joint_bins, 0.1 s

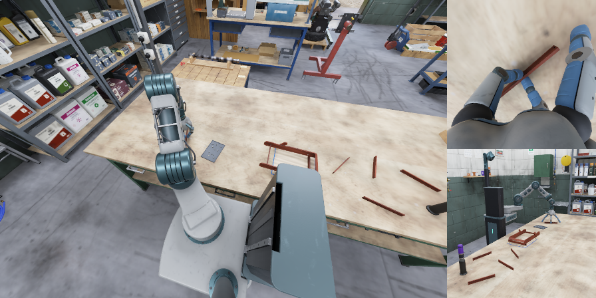R joints 43 19 45 97 0 38 -80, 371 -481 21, 0 0 -100, 95 30 0, 1, tips 0 -9 158, 112 0 147, 0 11 158, -112 0 147. Torso joints 575. Base. Head -75 54. Camera -41 92 778, 15 -57 -81, -97 -26 0

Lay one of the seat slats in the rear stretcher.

128 128 127 128 128 129 128 0 128 128 128 128 128 128 128 128 128 128 128 128 128 128 128 128 128 128
